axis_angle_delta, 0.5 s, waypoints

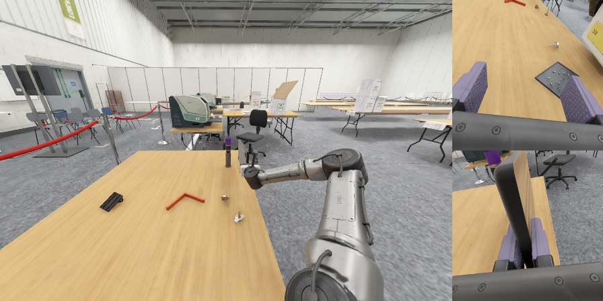R 191 -856 907, 24 -97 -8, -97 -24 0, 13. L 380 319 893, 0 -100 -9, -100 0 7, 94. Base. Head -80 22. Camera 176 -91 1292, 16 -92 -37, -99 -17 0

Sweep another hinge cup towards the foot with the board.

right position: 2.6 -7.8 -2.0; rotation: -0.96 -0.28 0.10 2.2; gripper: 0.0
left position: 0.0 -0.1 0.0
base: 0.0 0.0 0.0
head: 0.0 0.1
